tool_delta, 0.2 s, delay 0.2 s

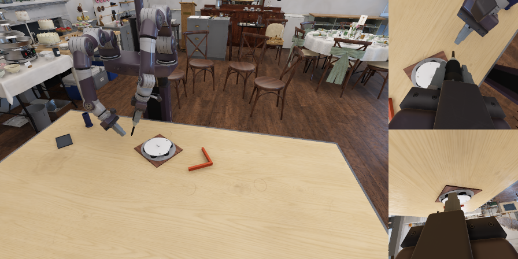R -393 700 899, 60 79 -11, 17 0 99, 0. L -295 582 892, -37 93 5, -21 -14 97, 37. Base. Camera 782, 1 59 80, 100 -2 0

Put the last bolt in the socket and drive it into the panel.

R450480558503492503500 L468475496516463498491 B500500500
